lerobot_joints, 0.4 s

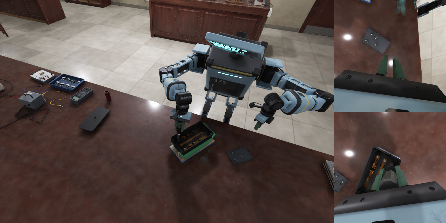R joints 119 29 -80 74 -100 91 -142, 651 -187 212, 21 2 -98, 11 -99 0, 29. L joints 127 52 -86 114 -81 97 -58, 461 242 221, 0 0 -100, -86 50 0, 16. Torso joints 382. Base. Camera 1265 -18 1009, -65 -26 -72, -39 92 1
{"right_j1.pos": 119.4, "right_j2.pos": 28.6, "right_j3.pos": -79.6, "right_j4.pos": 74.1, "right_j5.pos": -100.1, "right_j6.pos": 91.0, "right_j7.pos": -141.9, "right_grip.pos": 26, "left_j1.pos": 126.9, "left_j2.pos": 52.2, "left_j3.pos": -86.3, "left_j4.pos": 113.7, "left_j5.pos": -81.1, "left_j6.pos": 97.1, "left_j7.pos": -57.9, "left_grip.pos": 14, "t1.pos": 382.0, "forward.pos": 0.0, "left.pos": 0.0, "turn_left.pos": 0.0}

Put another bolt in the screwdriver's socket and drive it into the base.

{"right_j1.pos": 119.0, "right_j2.pos": 28.6, "right_j3.pos": -79.8, "right_j4.pos": 74.0, "right_j5.pos": -100.2, "right_j6.pos": 90.7, "right_j7.pos": -141.5, "right_grip.pos": 17, "left_j1.pos": 126.9, "left_j2.pos": 52.1, "left_j3.pos": -86.3, "left_j4.pos": 113.5, "left_j5.pos": -81.0, "left_j6.pos": 97.1, "left_j7.pos": -58.0, "left_grip.pos": 14, "t1.pos": 381.7, "forward.pos": 0.0, "left.pos": 0.0, "turn_left.pos": 0.0}
